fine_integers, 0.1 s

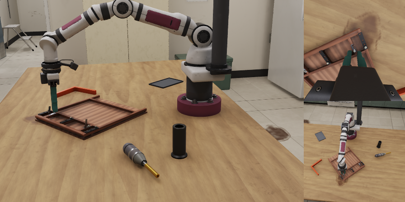R 549 -8 804, 4 0 -100, 21 -98 0, 16. Camera 360 1285 1254, -13 -94 -33, -99 14 -2
54943,-828,80352,31223,3390,572,1600

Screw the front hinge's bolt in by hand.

54989,-865,79945,31047,4855,570,1600
